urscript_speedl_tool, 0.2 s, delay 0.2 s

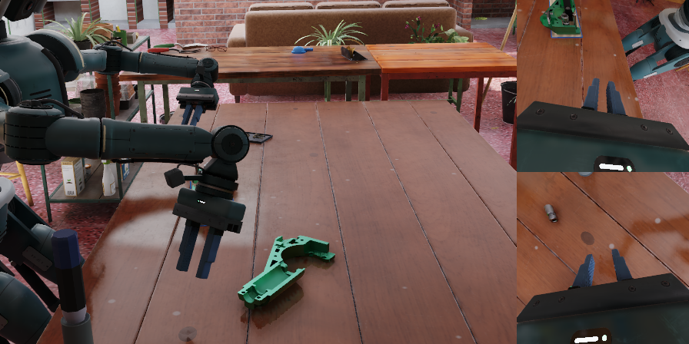R -118 510 965, -29 89 -36, -79 -1 61, 33. L -208 504 1809, -23 57 -79, -96 0 28, 15. Base. Camera 591, -1 34 94, 100 2 0

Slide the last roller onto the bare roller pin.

speedl(in_tool([0.142, -0.130, 0.095, 0.15, 0.21, -0.30]), a=5) # right
rq_move(167) # right
speedl(in_tool([0.000, 0.000, 0.000, 0.00, 0.00, 0.00]), a=5) # left
rq_move(221) # left
set_base([0.000, 0.000, 0.00])
